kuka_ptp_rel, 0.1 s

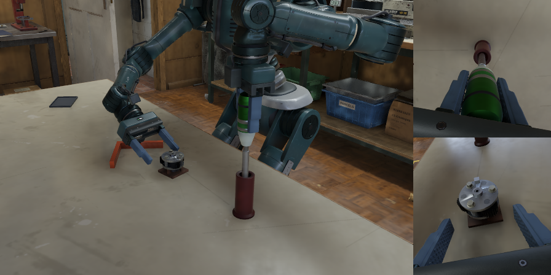R joints 55 7 -74 65 -71 51 -70, 457 159 39, -18 85 -50, 98 20 0, 82. L joints 82 76 -69 95 -90 104 4, 425 451 210, -2 -1 -100, 25 97 -1, 37. Torso joints 340. Base. Camera 926 1011 499, -54 -75 -40, -81 58 0

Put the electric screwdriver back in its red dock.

R: PTP_REL {A1 1.17, A2 2.06, A3 0.45, A4 2.73, A5 0.26, A6 0.78, A7 1.83}
L: PTP_REL {A1 -1.17, A2 0.22, A3 -0.43, A4 0.20, A5 -0.34, A6 -1.54, A7 -0.08}
L: GRIP(27.2)
